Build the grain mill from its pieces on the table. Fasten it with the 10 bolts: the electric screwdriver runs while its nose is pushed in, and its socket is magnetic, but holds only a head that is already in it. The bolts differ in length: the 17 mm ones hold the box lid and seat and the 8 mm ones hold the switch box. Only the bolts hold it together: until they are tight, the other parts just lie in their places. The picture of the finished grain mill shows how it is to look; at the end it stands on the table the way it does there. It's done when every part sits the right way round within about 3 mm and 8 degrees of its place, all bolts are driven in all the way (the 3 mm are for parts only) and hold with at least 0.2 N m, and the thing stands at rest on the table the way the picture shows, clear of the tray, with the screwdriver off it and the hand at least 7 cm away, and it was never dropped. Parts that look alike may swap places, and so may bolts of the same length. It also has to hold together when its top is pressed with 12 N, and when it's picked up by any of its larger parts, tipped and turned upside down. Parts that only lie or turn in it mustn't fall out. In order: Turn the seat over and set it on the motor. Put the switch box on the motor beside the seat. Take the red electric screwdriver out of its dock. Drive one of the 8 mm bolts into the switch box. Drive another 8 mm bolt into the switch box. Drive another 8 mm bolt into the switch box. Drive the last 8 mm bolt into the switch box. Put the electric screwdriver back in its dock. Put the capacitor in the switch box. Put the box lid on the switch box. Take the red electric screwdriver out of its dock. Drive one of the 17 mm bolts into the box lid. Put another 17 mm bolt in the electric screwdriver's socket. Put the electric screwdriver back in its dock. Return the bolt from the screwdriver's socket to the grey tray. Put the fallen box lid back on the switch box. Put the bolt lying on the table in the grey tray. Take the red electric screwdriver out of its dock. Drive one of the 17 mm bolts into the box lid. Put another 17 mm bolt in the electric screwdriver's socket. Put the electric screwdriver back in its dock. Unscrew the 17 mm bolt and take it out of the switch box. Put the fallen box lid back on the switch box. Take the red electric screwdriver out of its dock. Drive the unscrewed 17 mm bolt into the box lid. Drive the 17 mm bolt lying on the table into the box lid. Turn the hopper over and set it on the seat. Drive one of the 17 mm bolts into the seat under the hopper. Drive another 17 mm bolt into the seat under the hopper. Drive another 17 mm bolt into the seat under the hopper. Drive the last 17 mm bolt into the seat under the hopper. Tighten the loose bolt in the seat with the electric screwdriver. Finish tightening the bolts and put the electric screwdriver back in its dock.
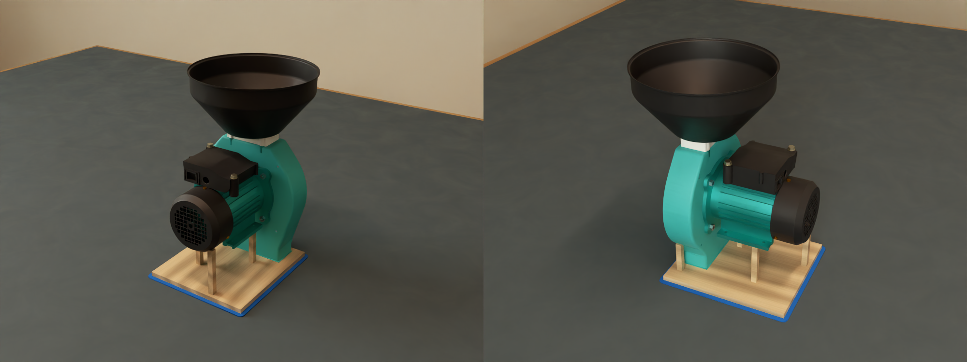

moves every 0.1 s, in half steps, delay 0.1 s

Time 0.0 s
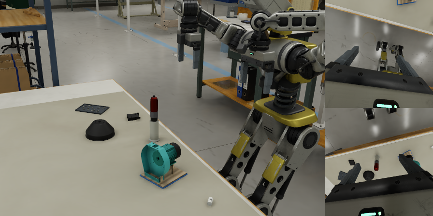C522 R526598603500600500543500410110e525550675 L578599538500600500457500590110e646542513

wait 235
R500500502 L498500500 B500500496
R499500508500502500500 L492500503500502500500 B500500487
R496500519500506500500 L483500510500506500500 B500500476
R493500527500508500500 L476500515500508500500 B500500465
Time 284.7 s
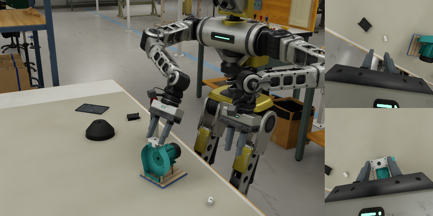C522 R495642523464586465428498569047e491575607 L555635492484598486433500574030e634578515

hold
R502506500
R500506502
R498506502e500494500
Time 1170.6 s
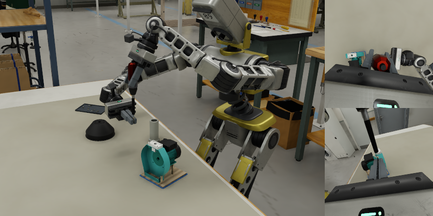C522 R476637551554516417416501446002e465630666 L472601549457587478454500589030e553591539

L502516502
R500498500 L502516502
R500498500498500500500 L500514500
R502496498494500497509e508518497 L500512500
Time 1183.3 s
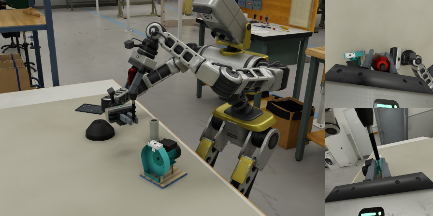C522 R476637550554497416416500446013e471643664 L472606549457587478454500589030e554594538

hold
hold
R500502500500500500497
hold
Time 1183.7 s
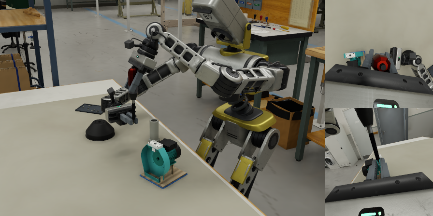C522 R476637550554497416416500446009e471643664 L472606549457587478454500589030e554594538

hold
R498500504e506506501 L504490498
R495500511 L509482495
R487504524501500506500e504508516 L522478483
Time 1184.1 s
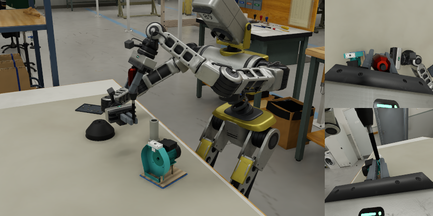C522 R476637551554497416416500446005e472643665 L472605549456587478454500589030e554593537

R478502535499500512505 L535478474
R472506550499500524500 L552484460e541496459
R465506565498498538500 L565492450e562492446
R461508575500496548500 L570504445e572498443
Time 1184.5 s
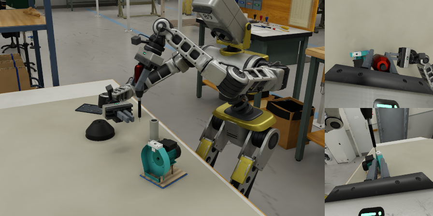C522 R470638560554504416417488446010e470641673 L481602542456587478454500589030e563592528

R457512580498492555500 L568514446e576500447
R455514582499490559500 L566524448500498498500
R455518582499488559500 L563534450
R457518582499484559500 L550536460
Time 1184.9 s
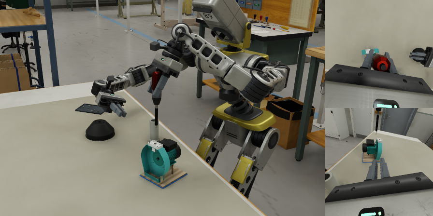C522 R460641578552527419433455442010e469633685 L496606530457587477454500589030e579596518

R457518582501480558500 L537536469
R456520584503478556500 L522530483500500500500
R454522584502476554500 L509520493
R454524584502472554500 L502508498
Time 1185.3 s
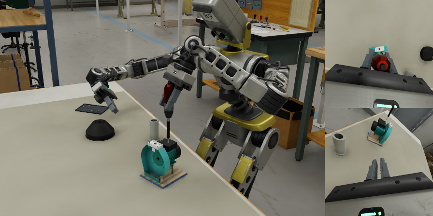C522 R452645594548547426463434434010e469629692 L503613524457587477454500589030e586600515

R456524586504470552500
R456524586506466550500
R452524586506464550500
R452524584506462548500
